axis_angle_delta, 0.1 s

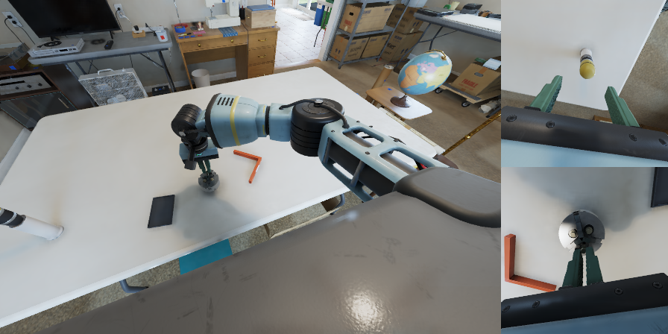R 559 3 90, 0 0 -100, 13 99 0, 7. L 547 534 287, 0 -1 -100, -100 -5 0, 69. Base. Head -20 53. Camera 168 -25 577, 56 -21 -80, -34 -94 0

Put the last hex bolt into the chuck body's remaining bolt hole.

right position: 0.0 0.0 0.0; gripper: 0.0
left position: 0.0 0.0 0.0; rotation: 0.80 -0.48 -0.36 0.4; gripper: 7.3
base: 0.0 0.0 0.0
